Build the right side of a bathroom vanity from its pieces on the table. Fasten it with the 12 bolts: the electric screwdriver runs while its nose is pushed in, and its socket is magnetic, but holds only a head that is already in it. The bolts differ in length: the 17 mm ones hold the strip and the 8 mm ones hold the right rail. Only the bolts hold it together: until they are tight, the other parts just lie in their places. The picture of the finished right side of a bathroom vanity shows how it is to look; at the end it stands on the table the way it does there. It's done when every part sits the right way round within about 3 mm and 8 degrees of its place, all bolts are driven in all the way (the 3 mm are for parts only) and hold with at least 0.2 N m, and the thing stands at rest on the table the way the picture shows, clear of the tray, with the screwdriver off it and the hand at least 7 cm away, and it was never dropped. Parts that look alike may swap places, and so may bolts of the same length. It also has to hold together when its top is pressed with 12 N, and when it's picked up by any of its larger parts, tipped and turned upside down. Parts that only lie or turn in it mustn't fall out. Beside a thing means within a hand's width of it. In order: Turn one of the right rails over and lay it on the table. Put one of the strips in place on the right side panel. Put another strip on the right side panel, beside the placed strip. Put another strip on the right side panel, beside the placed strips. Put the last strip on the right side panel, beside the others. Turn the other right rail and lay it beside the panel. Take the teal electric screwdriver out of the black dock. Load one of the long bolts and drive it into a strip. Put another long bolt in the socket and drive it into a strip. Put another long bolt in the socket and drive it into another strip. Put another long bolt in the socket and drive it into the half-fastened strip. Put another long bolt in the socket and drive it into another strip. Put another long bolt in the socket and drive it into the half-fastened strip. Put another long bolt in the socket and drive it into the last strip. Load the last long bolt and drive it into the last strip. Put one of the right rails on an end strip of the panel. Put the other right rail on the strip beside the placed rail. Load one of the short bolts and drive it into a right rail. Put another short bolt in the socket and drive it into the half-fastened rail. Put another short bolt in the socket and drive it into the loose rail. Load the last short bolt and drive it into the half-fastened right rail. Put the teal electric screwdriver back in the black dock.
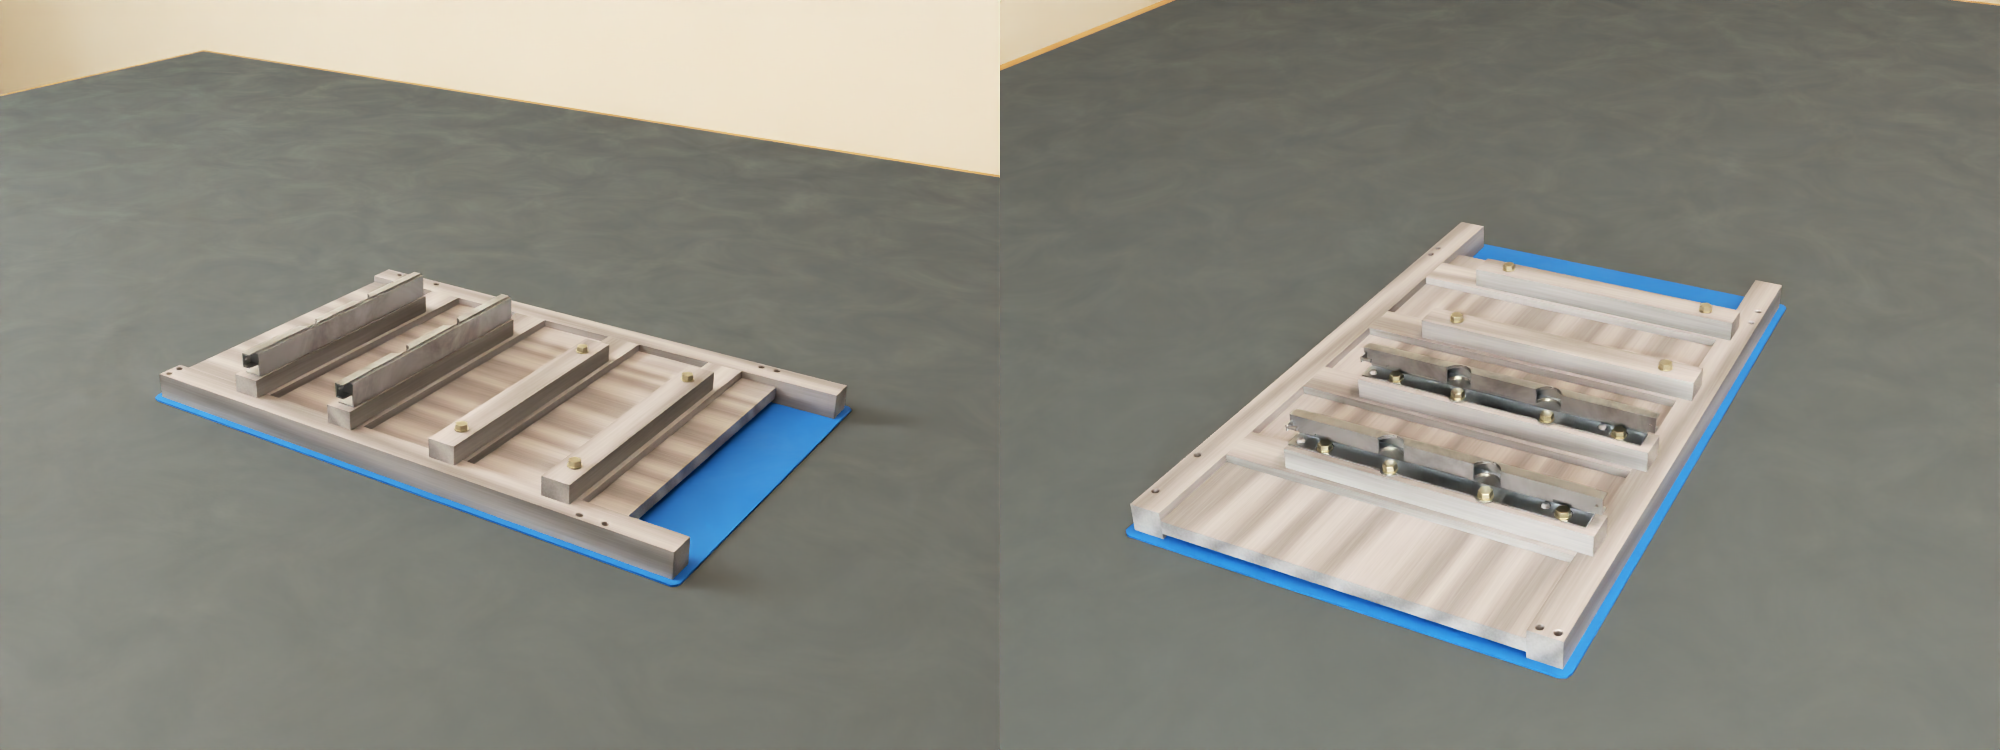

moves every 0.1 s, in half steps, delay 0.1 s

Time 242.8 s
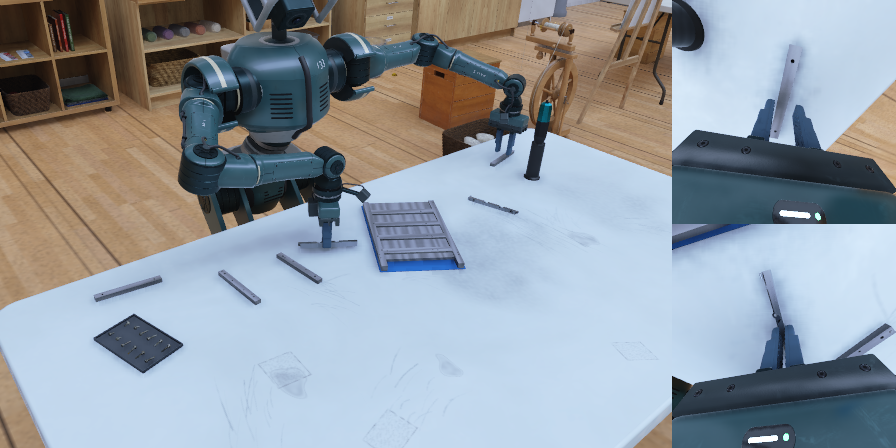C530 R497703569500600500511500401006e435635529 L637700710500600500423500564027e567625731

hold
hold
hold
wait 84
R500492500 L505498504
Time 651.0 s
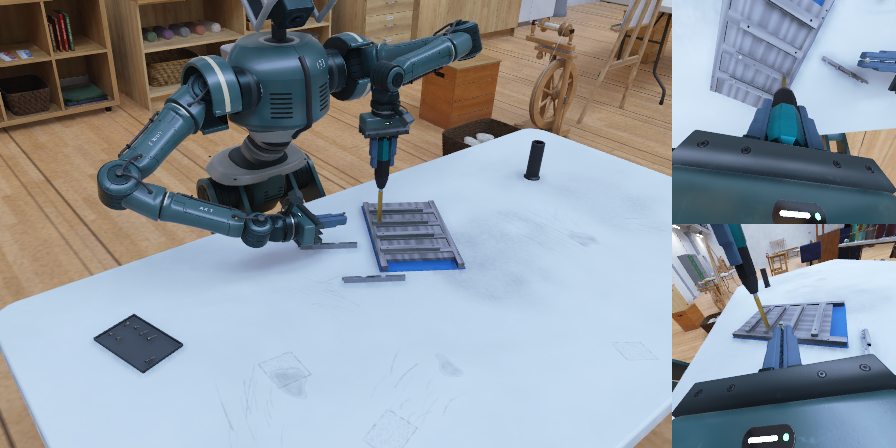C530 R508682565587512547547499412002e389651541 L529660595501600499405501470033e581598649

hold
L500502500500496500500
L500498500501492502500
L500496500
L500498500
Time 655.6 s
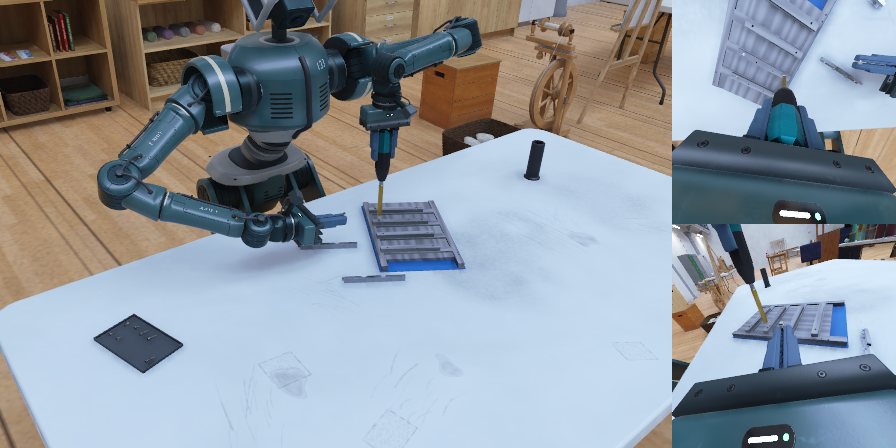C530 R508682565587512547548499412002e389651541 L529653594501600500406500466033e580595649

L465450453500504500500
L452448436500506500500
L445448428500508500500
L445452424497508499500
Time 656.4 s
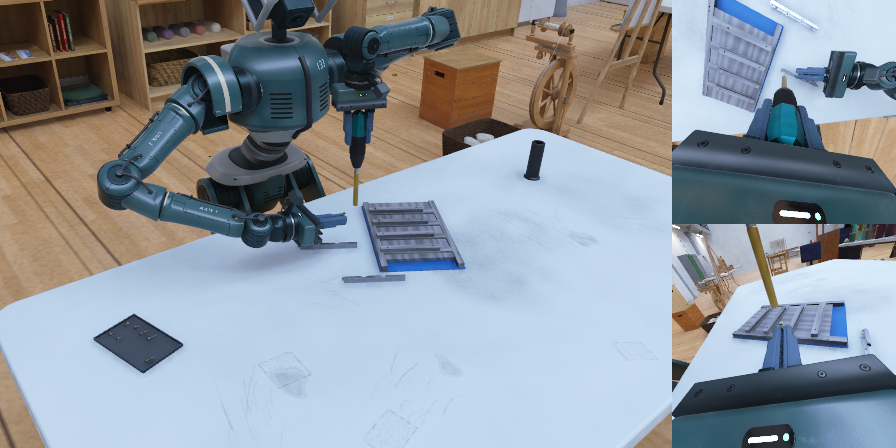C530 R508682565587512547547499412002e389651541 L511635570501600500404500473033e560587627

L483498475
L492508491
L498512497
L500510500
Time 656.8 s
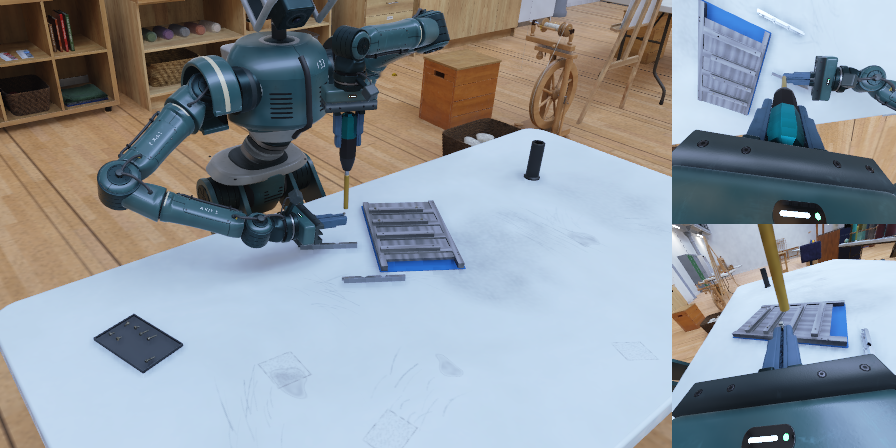C530 R508682565587512547548499412002e389651541 L507635564501600500403501475033e554587622

L500506500
hold
hold
hold
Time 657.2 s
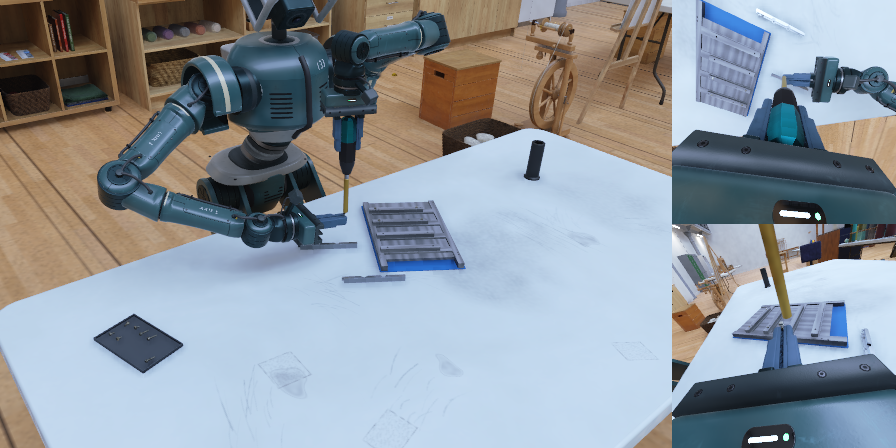C530 R508682565587512547548499412002e389651541 L507636564501600500403500475033e555588621

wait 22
L499500505
L497500511
L498502513
L497502511
R500498500 L500502507
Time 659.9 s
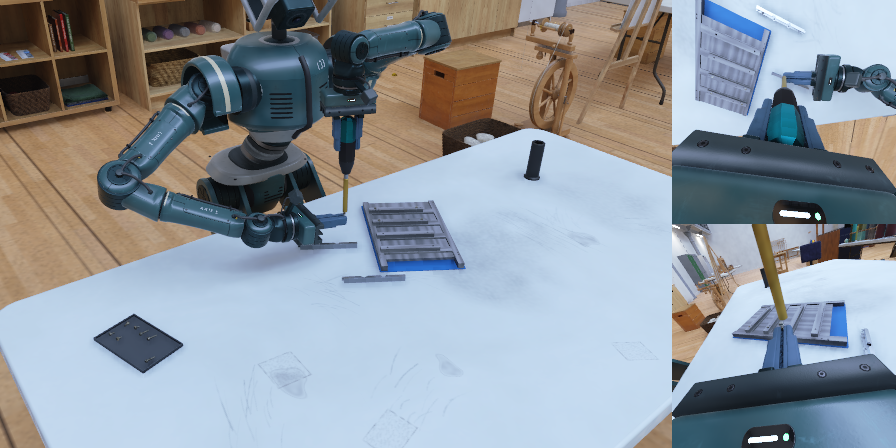C530 R508682565587512547548499412002e389651541 L507637566501600500403500475033e556588622

L499502503
L499504503
L498504501500498500500
L501502502500486500500e499492505
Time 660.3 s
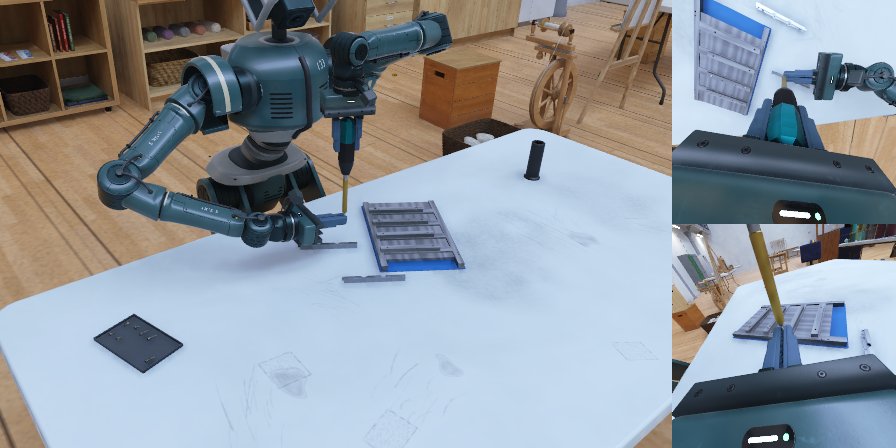C530 R508682565587512547548499412002e389651541 L506638567500600500403500475033e556588622

L504500502500470500500
L499500503500462500500
L497500502500462500500
L495500499500462500500
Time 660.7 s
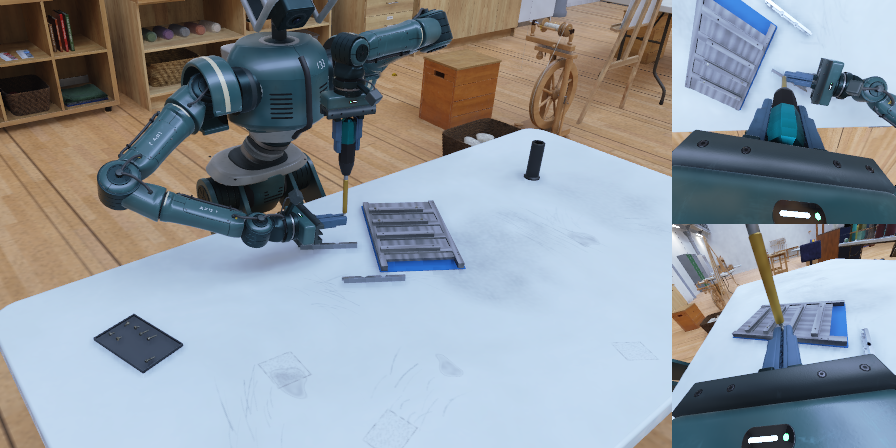C530 R508682565587512547547499412002e389651541 L506638567500600500409500458033e556587623

R500498500 L495500496500462500500
L499500494500462500500
L502500496500462500500
L504500500500462500500e495486508
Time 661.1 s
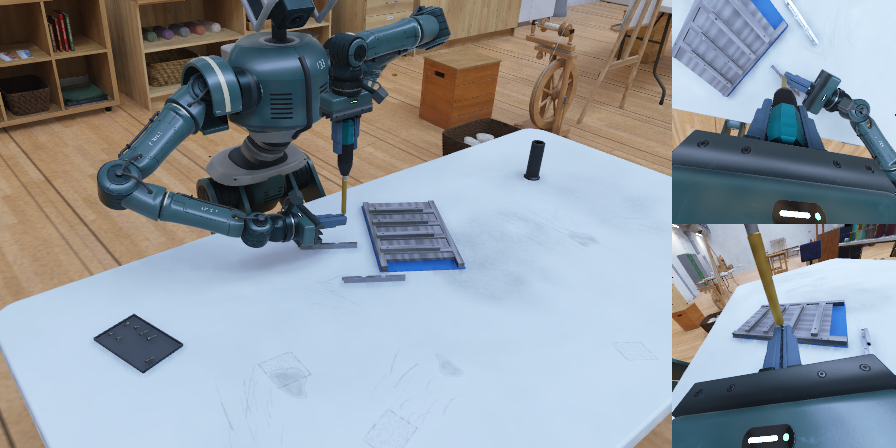C530 R508682565587512547547499412001e389651541 L505638566500600500425500434033e555585623

L503500505499462498500
L500500504499462498500
L497500502502460499500
L496500498502460499500
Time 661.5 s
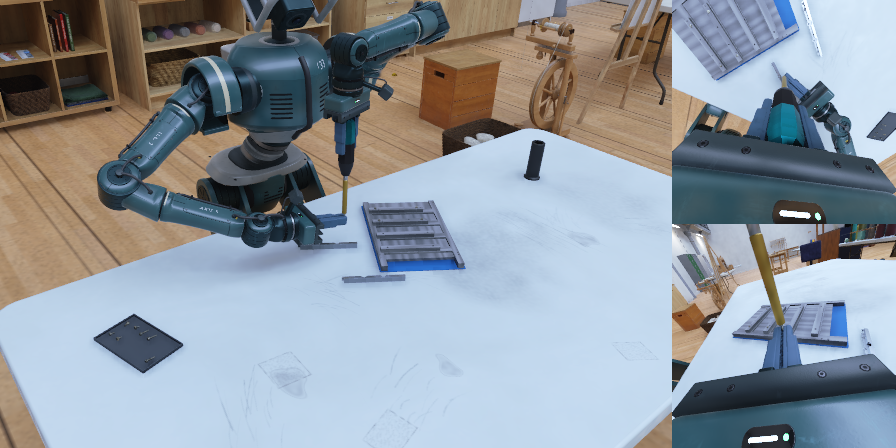C530 R508682565587512547548499412002e389651541 L506639566500600499446499416033e554582625

L496500498502462499500
L499500498500462500500
L500500500500462500500
L500500500500462500500
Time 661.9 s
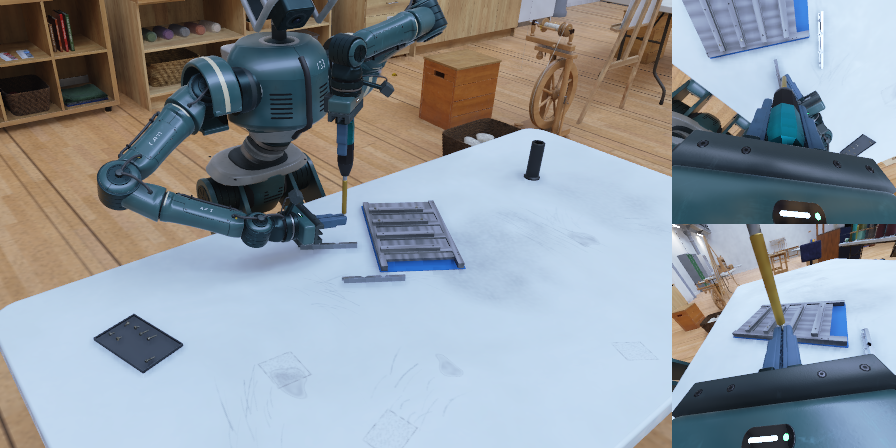C530 R508682565587512547548499412001e389651541 L505639565501600500473500404033e552581625

L499500498500462500500e491486505
L499498498500462500500
L498498501500462500500
L500500500500462500500
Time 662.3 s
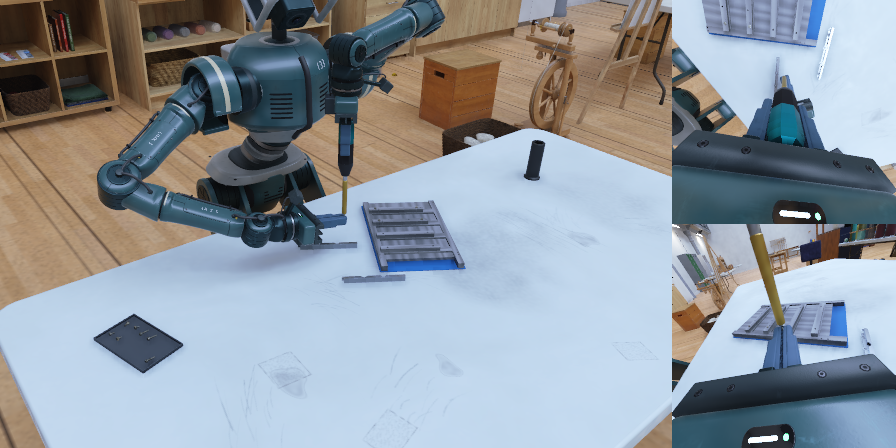C530 R508682565587512547548499412001e389651541 L505638565501600500501500400033e550578626

L500500500500462500500
L499498498500462500500
L499498498500462500500
L499500498500462500500e490488506
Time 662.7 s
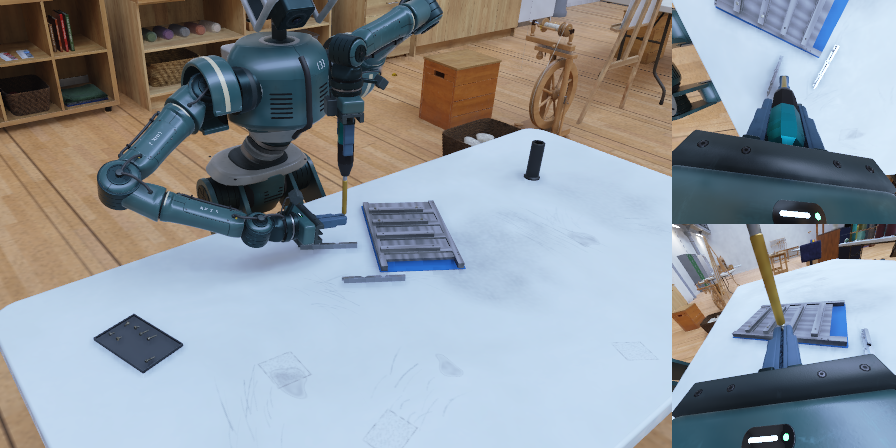C530 R508682565587512547548499412002e389651541 L505639564501600500529499404033e549576626

L502502499498464501500
hold
L500498500500500500500
L500496500500508500500
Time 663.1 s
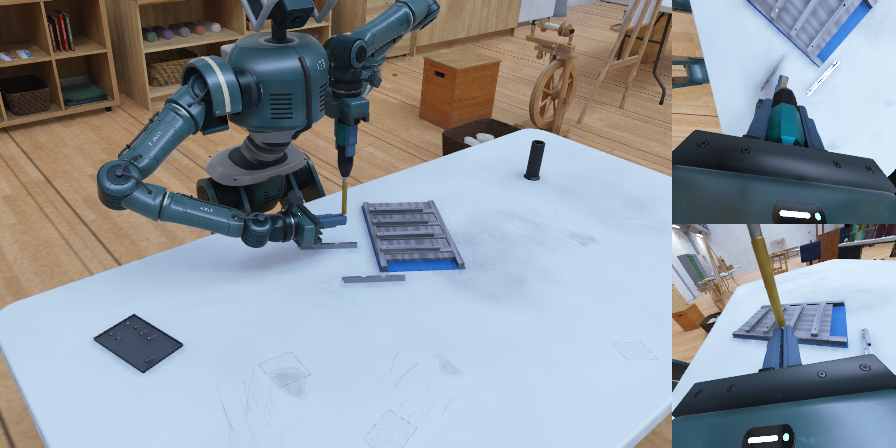C530 R508682565587512547547499412002e389651541 L506639564501600499550499414033e547574627

L500494500
L500494500
hold
hold
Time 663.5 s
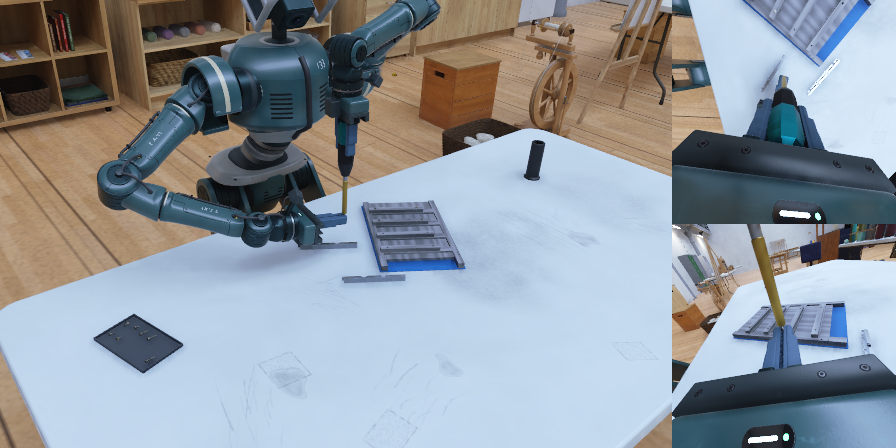C530 R508682565587511547548499412002e389651541 L506639564501600500548499412033e548575627

hold
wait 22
R500504500498500501514
R500504500498500501507
hold
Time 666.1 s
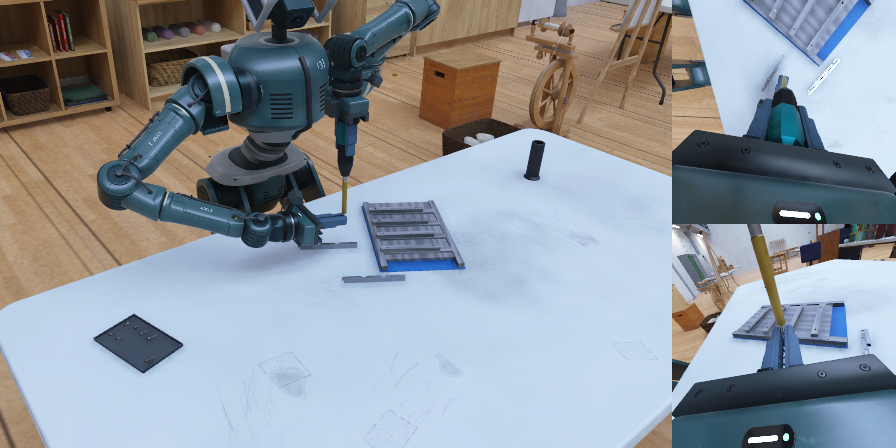C530 R508682565587512547547498412008e389651541 L506638564500600499547499412033e548575627

hold
R497498499
R490496495
R481496488501500502500
R471498483503500505500 L500496500
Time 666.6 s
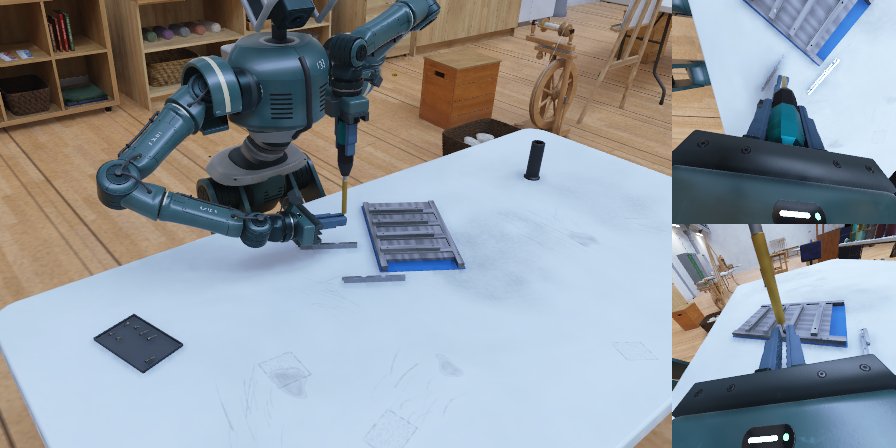C530 R506682564587512547547498412008e387650541 L506638564500600499547499412033e548575627

R465498477508502509500 L504494502
R463498473513504518500 L519496507
R465500472518504526500 L542500515
R465500470520506530500 L571508520
